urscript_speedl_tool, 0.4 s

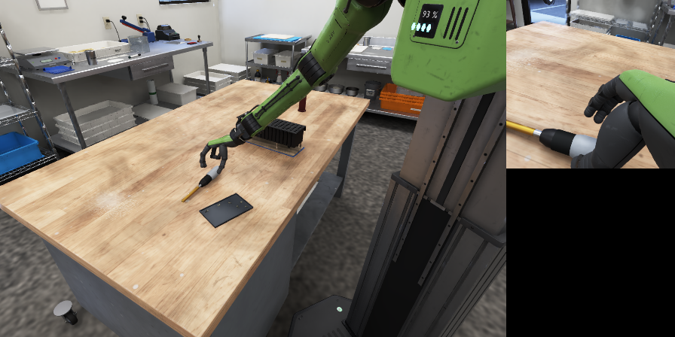R -155 553 875, -29 89 -35, -87 -10 48, 52, tips 15 13 125, 24 80 125, 7 81 126, -10 40 66. Base. Camera 606, 0 54 84, 100 0 0

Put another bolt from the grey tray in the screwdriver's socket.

speedl(in_tool([0.020, 0.003, -0.036, 0.05, -0.01, 0.03]), a=5)
rq_move(117)
set_thumb([0.000, 0.000, 0.000])
set_index([0.000, 0.000, 0.000])
set_middle([0.000, 0.000, 0.000])
set_ring([0.000, 0.000, 0.000])
set_base([0.000, 0.000, 0.000])
